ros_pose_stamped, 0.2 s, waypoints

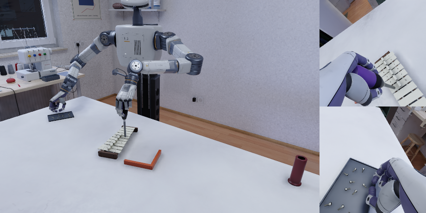R 481 -373 17, 22 23 -95, 72 -69 0, 0, tips 17 36 106, 19 58 108, 7 44 74, -10 40 66, -21 39 60. L 623 192 171, -3 -1 -100, -100 0 3, 28, tips 15 -23 124, 23 -65 125, 6 -65 125, -10 -43 56, -22 -42 51. Base. Camera 1510 714 617, -87 -33 -38, -36 93 1
right_pose: {position: {x: 0.4813, y: -0.3731, z: 0.0165}, orientation: {x: -0.907, y: -0.388, z: -0.149, w: 0.062}}
right_gripper: {position: 0.0000}
right_thumb: {thumb_x: 0.0172, thumb_y: 0.0360, thumb_z: 0.1061}
right_index: {index_x: 0.0186, index_y: 0.0577, index_z: 0.1078}
right_middle: {middle_x: 0.0065, middle_y: 0.0438, middle_z: 0.0738}
right_ring: {ring_x: -0.0096, ring_y: 0.0401, ring_z: 0.0663}
right_little: {little_x: -0.0215, little_y: 0.0391, little_z: 0.0599}
left_pose: {position: {x: 0.6232, y: 0.1924, z: 0.1706}, orientation: {x: 0.707, y: -0.707, z: -0.008, w: 0.012}}
left_gripper: {position: 0.0276}
left_thumb: {thumb_x: 0.0149, thumb_y: -0.0228, thumb_z: 0.1239}
left_index: {index_x: 0.0233, index_y: -0.0653, index_z: 0.1254}
left_middle: {middle_x: 0.0061, middle_y: -0.0655, middle_z: 0.1255}
left_ring: {ring_x: -0.0101, ring_y: -0.0433, ring_z: 0.0560}
left_little: {little_x: -0.0216, little_y: -0.0418, little_z: 0.0506}
base: {forward: 0.0000, left: 0.0000, turn_left: 0.000}

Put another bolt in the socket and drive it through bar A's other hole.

right_pose: {position: {x: 0.4809, y: -0.3728, z: 0.0164}, orientation: {x: -0.907, y: -0.388, z: -0.149, w: 0.062}}
right_thumb: {thumb_x: 0.0173, thumb_y: 0.0366, thumb_z: 0.1062}
right_index: {index_x: 0.0185, index_y: 0.0572, index_z: 0.1077}
right_middle: {middle_x: 0.0065, middle_y: 0.0435, middle_z: 0.0733}
right_ring: {ring_x: -0.0096, ring_y: 0.0401, ring_z: 0.0664}
right_little: {little_x: -0.0214, little_y: 0.0394, little_z: 0.0597}
left_pose: {position: {x: 0.6243, y: 0.1929, z: 0.1667}, orientation: {x: 0.705, y: -0.709, z: -0.010, w: 0.014}}
left_gripper: {position: 0.0122}
left_thumb: {thumb_x: 0.0184, thumb_y: -0.0569, thumb_z: 0.1109}
left_index: {index_x: 0.0212, index_y: -0.0487, index_z: 0.1193}
left_middle: {middle_x: 0.0054, middle_y: -0.0499, middle_z: 0.1183}
left_ring: {ring_x: -0.0101, ring_y: -0.0435, ring_z: 0.0559}
left_little: {little_x: -0.0212, little_y: -0.0416, little_z: 0.0512}
base: {forward: -0.0001, left: -0.0003, turn_left: 0.000}
